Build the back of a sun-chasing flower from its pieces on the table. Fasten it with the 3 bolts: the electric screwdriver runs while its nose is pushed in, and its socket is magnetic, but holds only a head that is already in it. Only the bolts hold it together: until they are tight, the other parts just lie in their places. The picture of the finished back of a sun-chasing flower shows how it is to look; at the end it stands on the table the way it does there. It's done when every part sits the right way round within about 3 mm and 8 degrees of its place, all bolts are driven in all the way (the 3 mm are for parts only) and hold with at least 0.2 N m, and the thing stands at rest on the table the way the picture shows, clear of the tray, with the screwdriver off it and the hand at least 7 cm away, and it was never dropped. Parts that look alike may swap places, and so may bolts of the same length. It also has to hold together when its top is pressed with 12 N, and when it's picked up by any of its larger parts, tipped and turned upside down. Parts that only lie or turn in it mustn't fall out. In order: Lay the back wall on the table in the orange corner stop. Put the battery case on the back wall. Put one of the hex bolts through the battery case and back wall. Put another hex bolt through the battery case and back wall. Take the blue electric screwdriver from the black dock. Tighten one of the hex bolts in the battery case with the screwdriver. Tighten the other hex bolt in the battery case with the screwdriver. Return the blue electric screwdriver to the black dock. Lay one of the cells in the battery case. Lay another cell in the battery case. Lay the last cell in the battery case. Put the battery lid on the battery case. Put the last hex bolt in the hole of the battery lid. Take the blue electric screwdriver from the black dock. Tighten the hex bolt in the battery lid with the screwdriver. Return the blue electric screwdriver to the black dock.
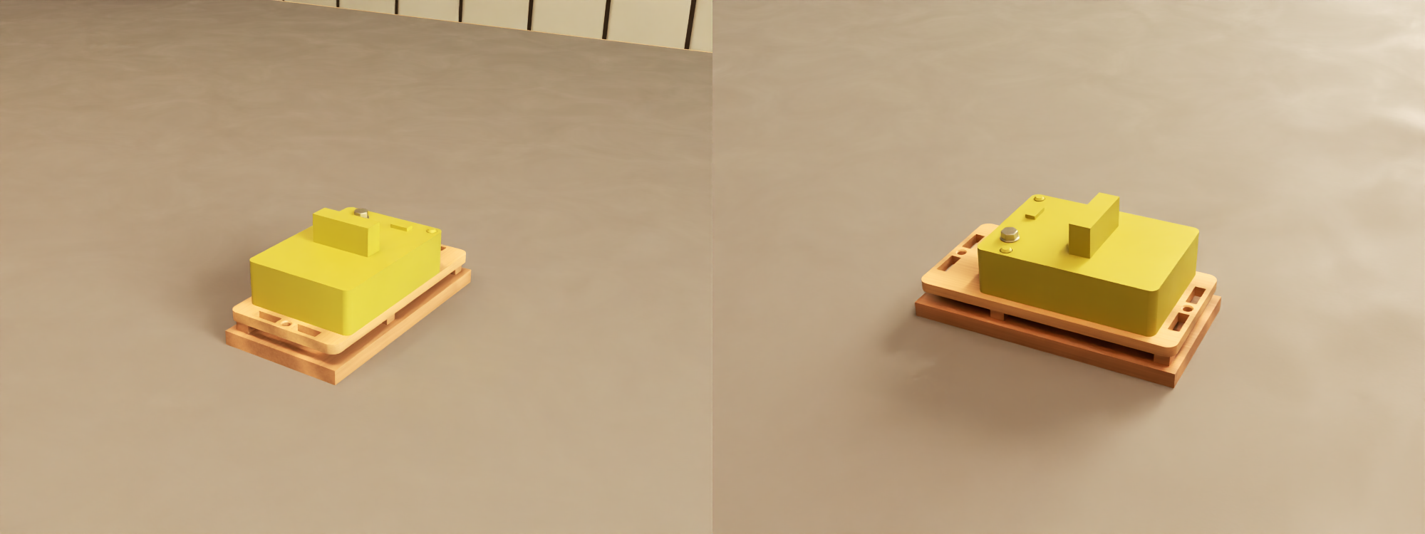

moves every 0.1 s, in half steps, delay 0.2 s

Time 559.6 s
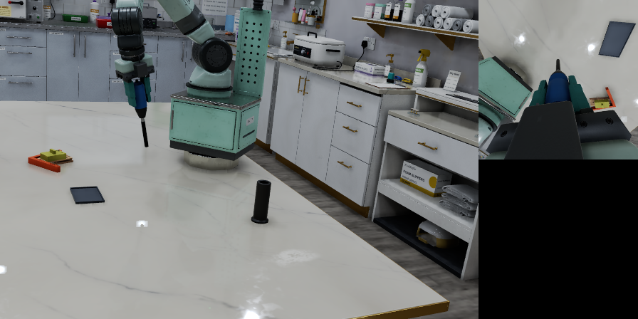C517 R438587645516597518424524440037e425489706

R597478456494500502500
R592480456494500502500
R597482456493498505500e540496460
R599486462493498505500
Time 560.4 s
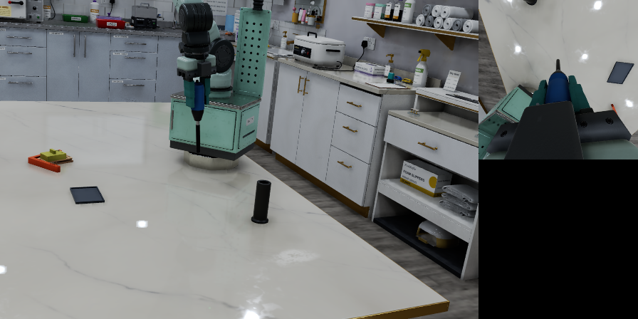C517 R482581627508599510423513437037e446486687

R598488460493500505500e550514454
R597492458493500505500
R597496456494500502500
R599496456494500502500
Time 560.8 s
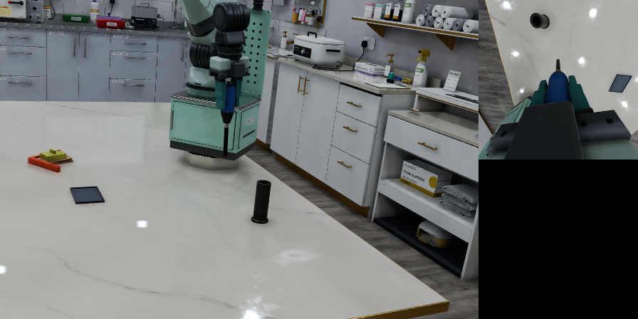C517 R503579618504600505423507437037e458489677

R590500461493500505500
R583504464
R562518473496500502500
R536534483496500502500
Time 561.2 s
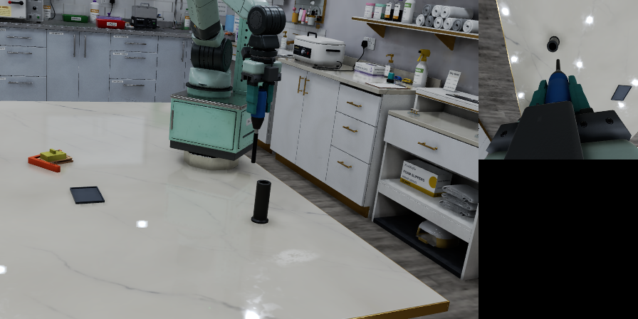C517 R523579609501600502423502437037e471495667

R518546491
R505554496e502526478
R498562501
R497566503
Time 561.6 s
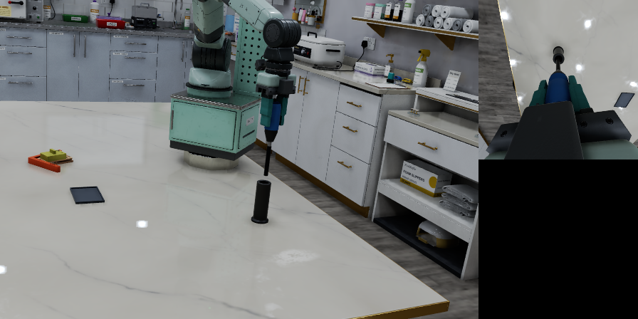C517 R528588607500600500423500437037e475500662

R499566503
R498570501
R498566501
R498556501
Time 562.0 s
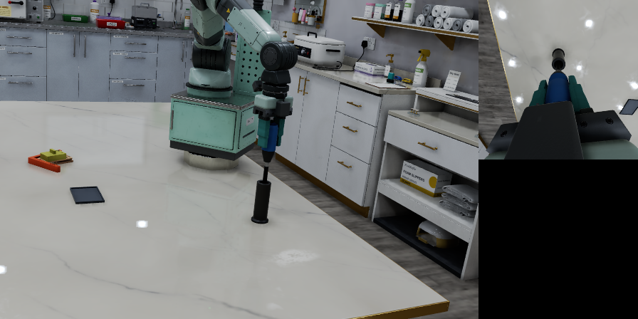C517 R528601607501600500423501437037e476504659

R499536498
R500522500
R500510500
hold
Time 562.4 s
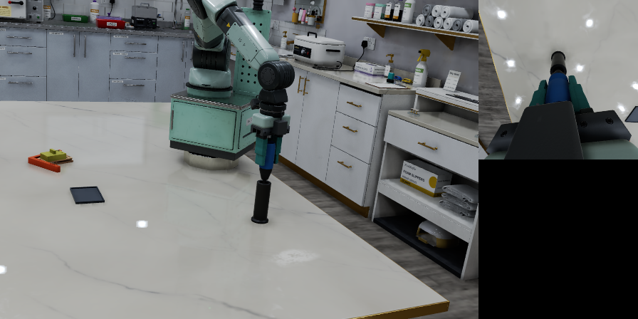C517 R527612607501600500423501437037e477510655

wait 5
R500500500
R500504500
R500506500
R500506500
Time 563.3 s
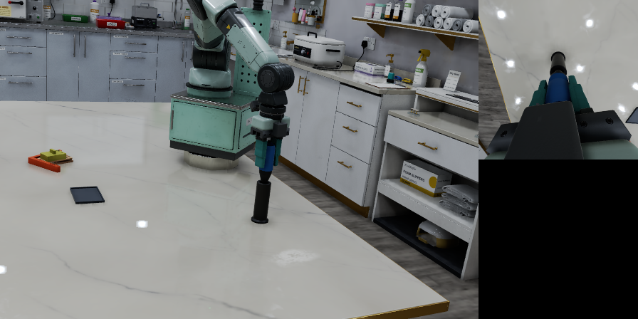C517 R527613607501600500423501437037e477511655

R500506500
R500508500e498510494
R502506499
R501504497
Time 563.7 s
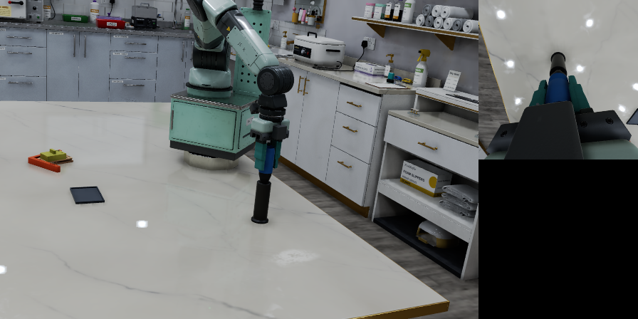C517 R527615607501600500423500437037e477512654

R499504498
hold
R500496500
hold
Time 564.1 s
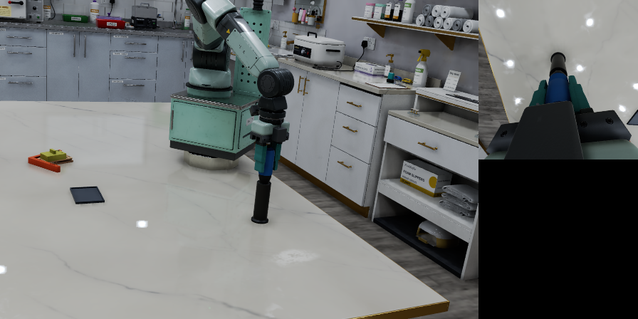C517 R527616607500600501423501437037e477513653

hold
hold
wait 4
R500500500501500502521
hold
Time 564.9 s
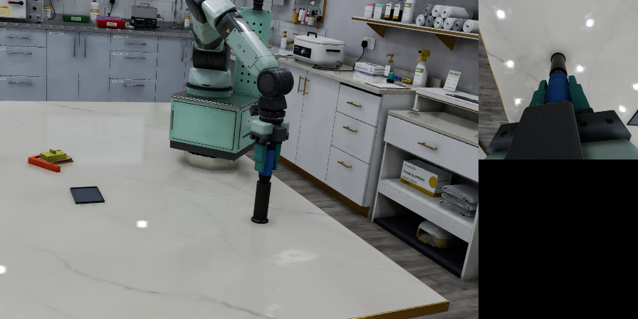C517 R527616607501600500423501437037e477512654

R500500500500500500500
hold
R500500500
hold
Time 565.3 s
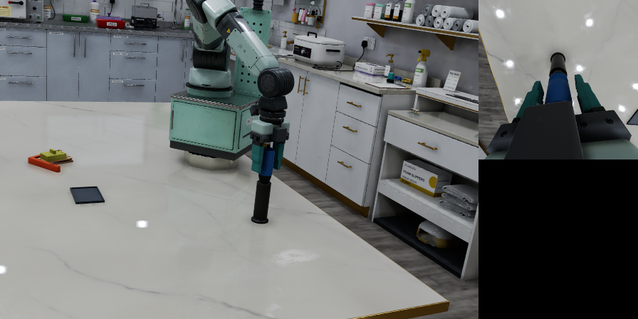C517 R527616607500600500423500437058e477513653

R500494500
R500480500
R500462500
R498446501
R498436501
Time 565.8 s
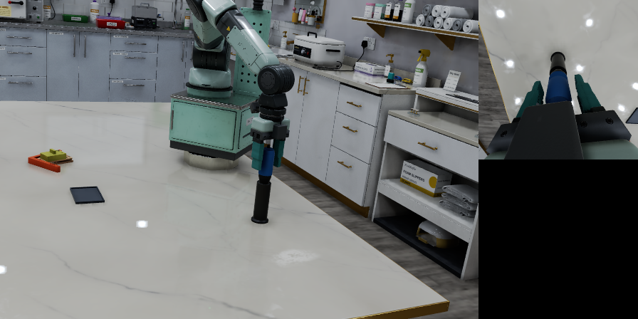C517 R527613607500600500423500437058e477512654

R500430500
R499438498
R501450497
R499468498
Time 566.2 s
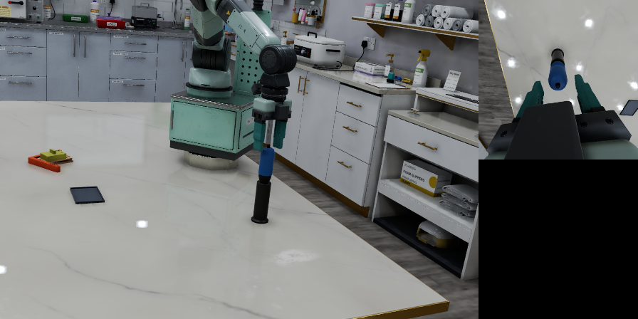C517 R527599607500600500423500437058e476505658

R500486500
hold
hold
hold
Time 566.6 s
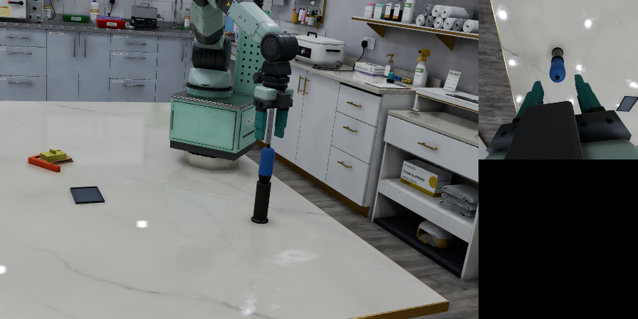C517 R527594607500600500423500437058e476502661

hold
hold
hold
hold
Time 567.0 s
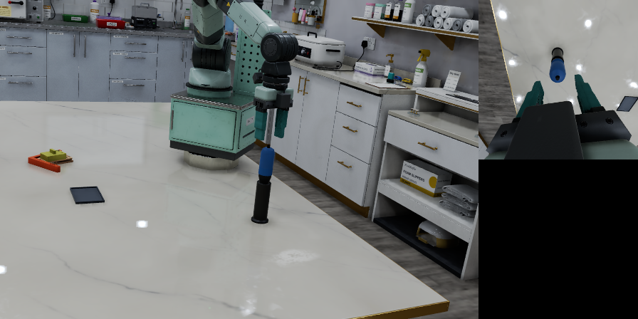C517 R527594607500600500423500437058e476502661

hold
hold
hold
hold
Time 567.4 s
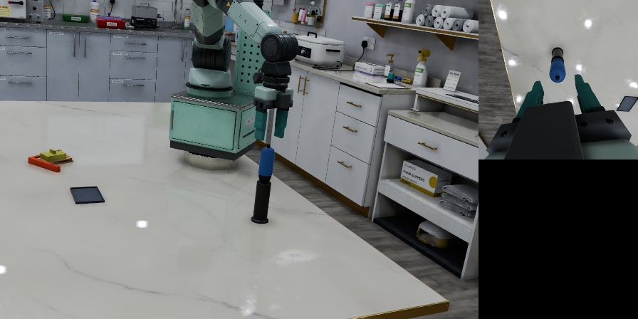C517 R527594607500600500423500437058e476502661

done
